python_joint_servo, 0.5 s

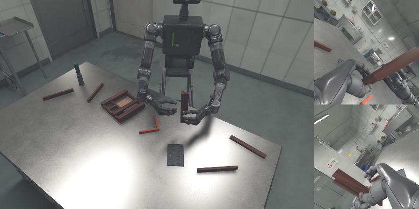R joints 45 8 -11 62 92 -48 17, 665 -48 235, 1 100 0, 100 -1 0, 44, tips 15 18 124, 24 76 125, 6 76 125, -10 40 66, -22 39 59. L joints 50 14 -39 50 130 -35 -6, 665 8 163, 0 -100 -2, -100 0 0, 22, tips 14 -29 124, 24 -66 125, 6 -66 125, -10 -43 56, -22 -42 51. Torso joints 279. Base. Camera 1542 -96 1059, -73 -4 -68, -6 100 1
right.servo_j([0.791, 0.145, -0.190, 1.085, 1.607, -0.840, 0.300])
right.gripper.move(0.044)
right.move_thumb(0.015, 0.018, 0.124)
right.move_index(0.024, 0.076, 0.125)
right.move_middle(0.006, 0.076, 0.125)
right.move_ring(-0.010, 0.040, 0.066)
right.move_little(-0.022, 0.039, 0.059)
left.servo_j([0.870, 0.241, -0.681, 0.879, 2.265, -0.605, -0.101])
left.gripper.move(0.022)
left.move_thumb(0.014, -0.029, 0.124)
left.move_index(0.024, -0.066, 0.125)
left.move_middle(0.006, -0.066, 0.125)
left.move_ring(-0.010, -0.043, 0.056)
left.move_little(-0.022, -0.042, 0.051)
torso.move(0.279)
base.move(0.000, 0.000, 0.000)

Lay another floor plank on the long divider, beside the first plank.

right.servo_j([0.791, 0.145, -0.189, 1.084, 1.608, -0.840, 0.299])
right.move_thumb(0.015, 0.017, 0.124)
right.move_ring(-0.010, 0.041, 0.066)
left.servo_j([0.866, 0.224, -0.662, 0.859, 2.276, -0.619, -0.129])
left.gripper.move(0.007)
left.move_thumb(0.018, -0.058, 0.113)
left.move_index(0.022, -0.050, 0.120)
left.move_middle(0.006, -0.052, 0.119)
left.move_ring(-0.011, -0.043, 0.055)
left.move_little(-0.021, -0.042, 0.051)
